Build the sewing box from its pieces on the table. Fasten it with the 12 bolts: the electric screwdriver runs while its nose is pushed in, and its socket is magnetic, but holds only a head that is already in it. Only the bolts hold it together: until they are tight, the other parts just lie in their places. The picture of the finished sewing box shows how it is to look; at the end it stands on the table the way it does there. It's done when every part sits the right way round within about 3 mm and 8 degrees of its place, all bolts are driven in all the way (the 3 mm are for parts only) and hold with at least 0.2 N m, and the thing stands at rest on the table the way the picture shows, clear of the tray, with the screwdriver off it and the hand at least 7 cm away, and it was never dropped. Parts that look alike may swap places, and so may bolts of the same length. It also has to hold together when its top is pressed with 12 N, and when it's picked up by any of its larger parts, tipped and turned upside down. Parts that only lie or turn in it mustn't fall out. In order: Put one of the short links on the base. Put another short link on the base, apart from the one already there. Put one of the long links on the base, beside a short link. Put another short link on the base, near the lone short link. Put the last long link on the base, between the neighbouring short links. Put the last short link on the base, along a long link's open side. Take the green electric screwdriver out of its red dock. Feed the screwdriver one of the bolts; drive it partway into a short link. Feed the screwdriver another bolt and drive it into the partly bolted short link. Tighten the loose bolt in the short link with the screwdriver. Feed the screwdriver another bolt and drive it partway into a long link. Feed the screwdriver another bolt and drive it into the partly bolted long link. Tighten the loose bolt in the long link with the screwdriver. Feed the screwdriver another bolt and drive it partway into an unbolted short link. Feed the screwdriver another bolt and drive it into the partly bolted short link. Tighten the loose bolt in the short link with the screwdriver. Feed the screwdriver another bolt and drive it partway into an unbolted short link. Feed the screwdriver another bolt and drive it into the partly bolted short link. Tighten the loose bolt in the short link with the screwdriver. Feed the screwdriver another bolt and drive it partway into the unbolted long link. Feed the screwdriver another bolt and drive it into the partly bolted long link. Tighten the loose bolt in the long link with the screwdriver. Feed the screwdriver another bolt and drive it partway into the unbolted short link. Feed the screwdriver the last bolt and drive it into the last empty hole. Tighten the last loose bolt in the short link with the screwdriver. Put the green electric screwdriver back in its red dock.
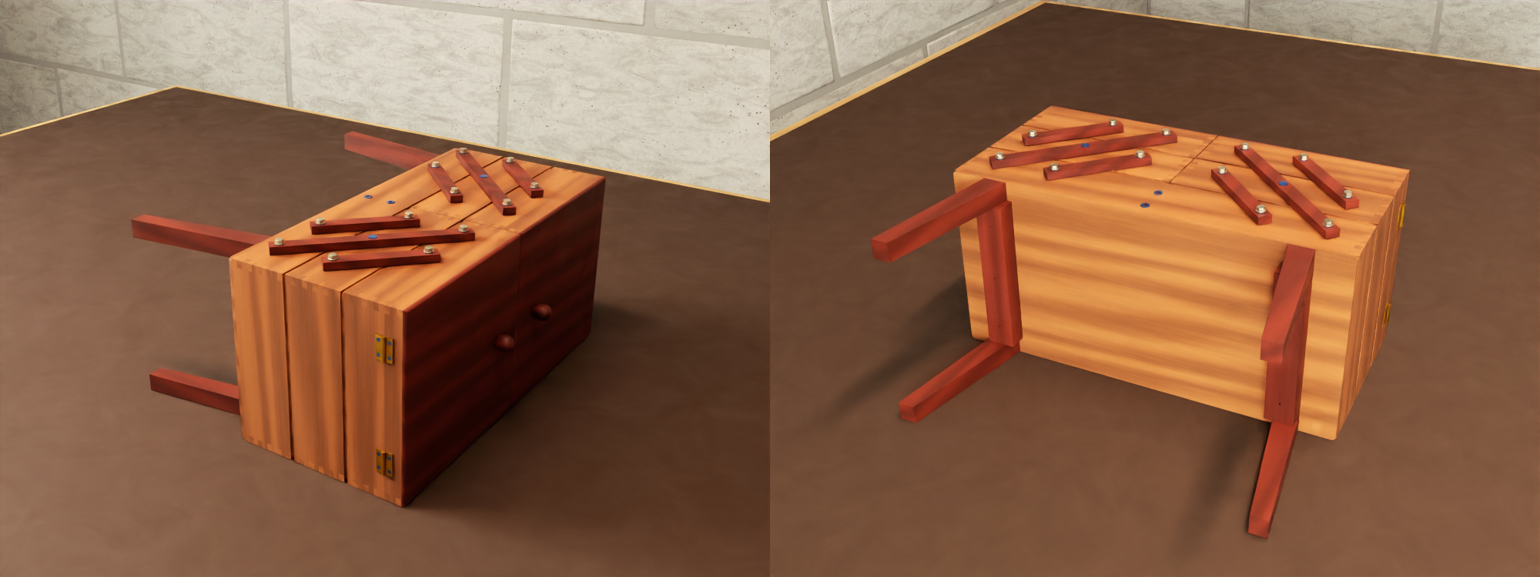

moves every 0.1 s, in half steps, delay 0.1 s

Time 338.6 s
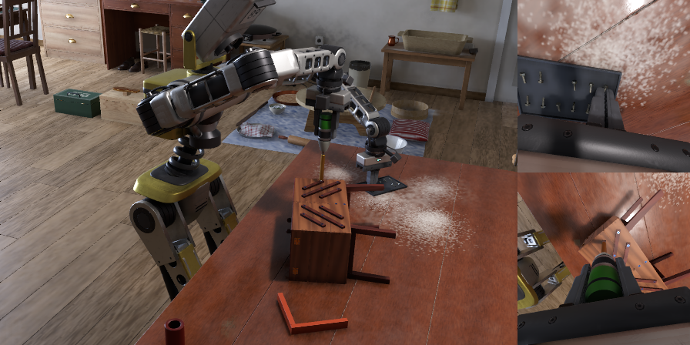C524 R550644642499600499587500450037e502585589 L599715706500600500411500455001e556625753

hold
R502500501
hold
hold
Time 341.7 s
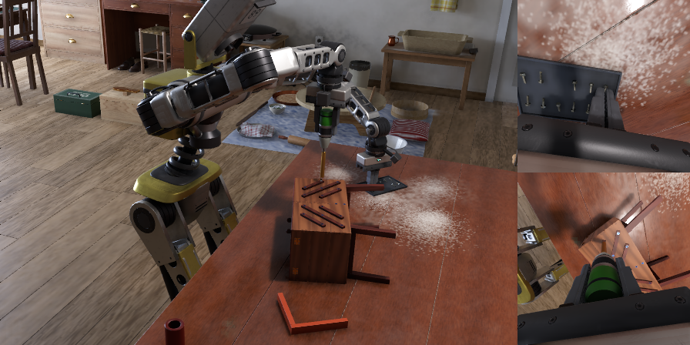C524 R550641642500600500589500455037e501584589 L599715706500600500411500455001e556625753

R502486501503500499500 L500488500
R504478500508500498500 L496472495500508500500
R507472500514502492500 L491458488500518500500
R512474500522502487500 L480446474498532499500
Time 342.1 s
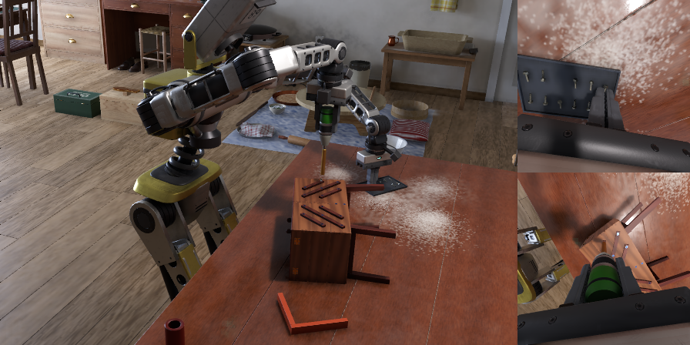C524 R551638643501600504589501455037e500584587 L598711706500600500409500458001e555624755

R516480500529502482500 L470442461497544501500
R520486502534504483500 L464438451491552499500
R520488502534504483500 L461436444481554500500
R521492503532504482500 L461440444469548500500
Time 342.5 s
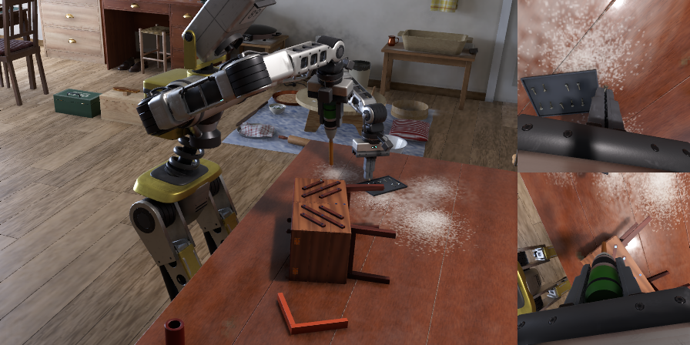C524 R554634643514596525588500453037e496587576 L592698697500600495400500491001e553621757

R523496504532504482500e482526456 L464444444461542503500
R521502508530504485500 L466446445455536508500
R518504509526502488500 L464444446452532511500
R515508509518502490500 L464444444450532514500
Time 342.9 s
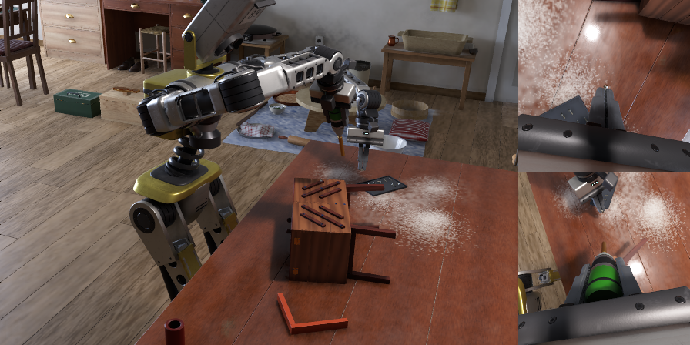C524 R559634644525586545587500450037e494594568 L584685685492594467402499521001e549621762

R513512510510502494500 L463446441449532519500
R508512510 L465450442454530519500
R505510508 L466454447459526518500e513498487
L472466458470518515500
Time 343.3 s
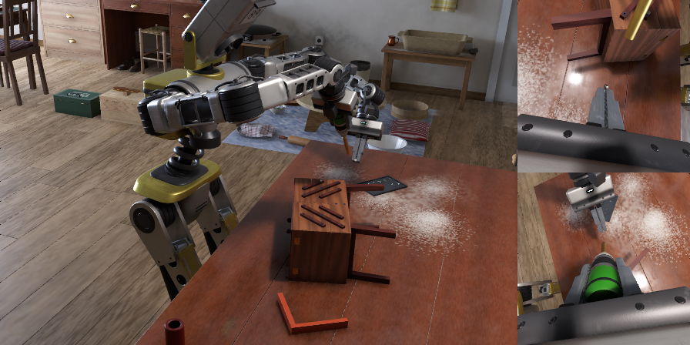C524 R561637646529581550586501450037e495596567 L577674672471575441410499543001e550621761

L480480467482512508500
L487494478491506504500
L493498489
L496500495
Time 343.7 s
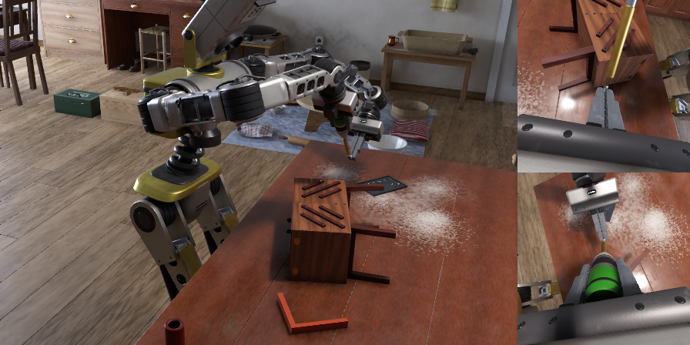C524 R561637646529581550586501450037e495596567 L573670666462565434413500550001e552621759

hold
hold
hold
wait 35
R501502503
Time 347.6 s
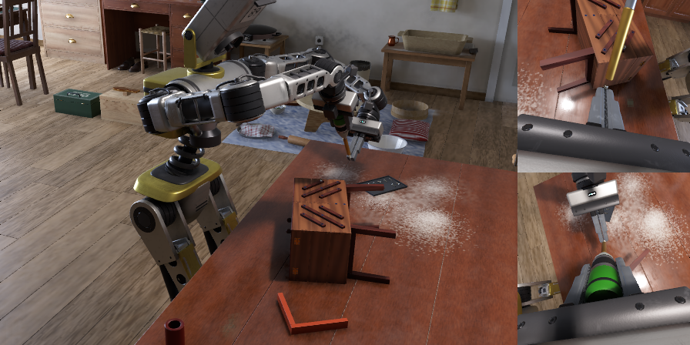C524 R561637646529582550586501450037e495596567 L573670666462565434413500550001e552621759

R502504504
R504508505 L499498502
R506508506
R505508508 L500498500
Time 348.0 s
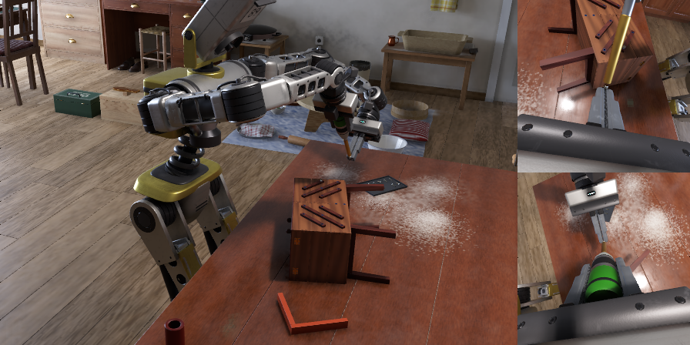C524 R562639647529582550586501450037e496597568 L573670666462565434413500550001e552621759

R503508507
R503508507 L499498497500500500500
R505510508
R505512508 L498496496
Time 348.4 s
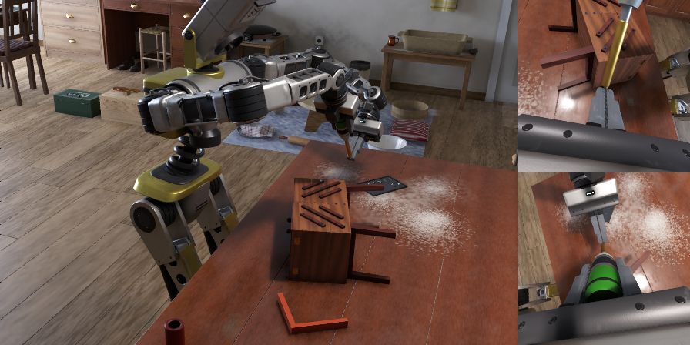C524 R563640648529582550586501450037e497597569 L573671666463566435413499550002e552621759

R502512508
R502512508501500498500
hold
hold
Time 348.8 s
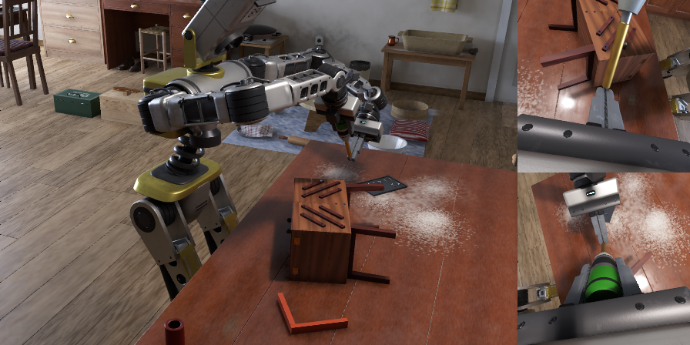C524 R563641649529582550587501450037e497598570 L573671666463566435413499549001e552621759

R501504503
R500498500
R499496497
R499494495
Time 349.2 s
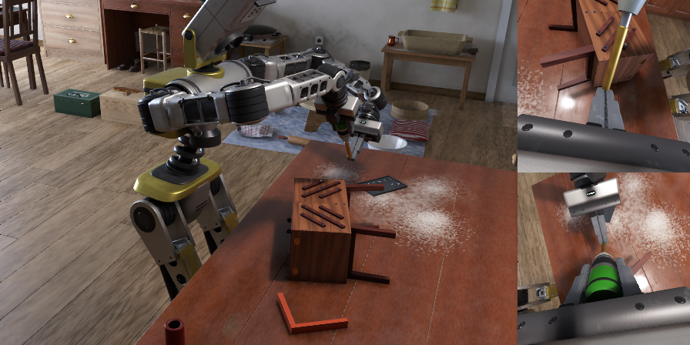C524 R563641649529581551587501450037e497598569 L573671666463566435413499550001e552621759

R499494495
hold
hold
R500498500
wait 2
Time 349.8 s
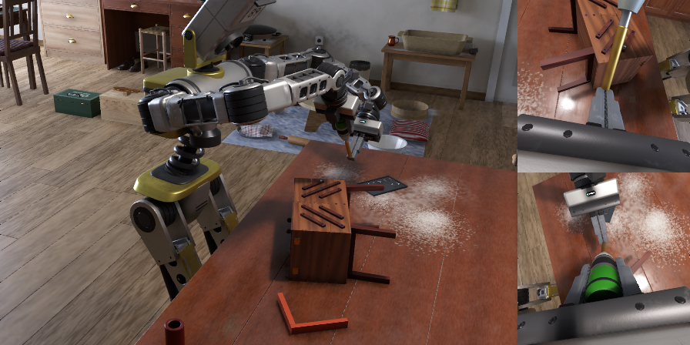C524 R563640648529581551587501450037e497598569 L573670666462566435413500550001e552621759

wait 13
L500500500500500500514
L500500500500500500510
hold
hold
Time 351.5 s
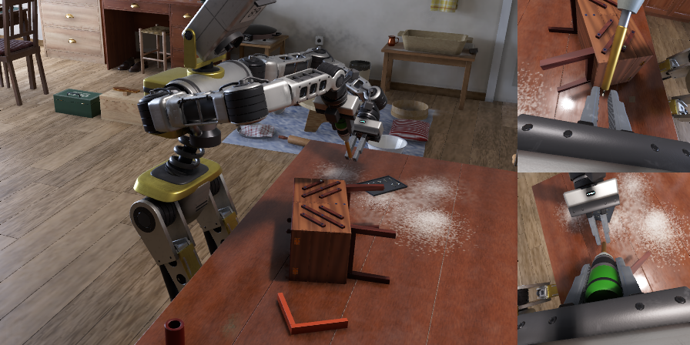C524 R563640648529581550586500450037e497597569 L573670666462566435413500550011e552621759

hold
R500496500
R498492496 L501496503
R493486491 L504490509
R485480486496500502500 L509488517504498498500
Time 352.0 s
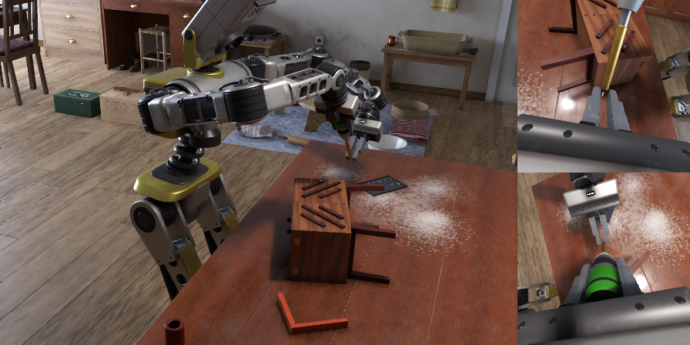C524 R563639648529581550586500450037e496597568 L573670666462566435413499550011e551621760

R477478484492500505500 L513492524510492494500
R468478479485500510500 L518504529522484490500
R458480473478500513500 L523518532535478484500
R452482471475500515500 L525530536544472482500
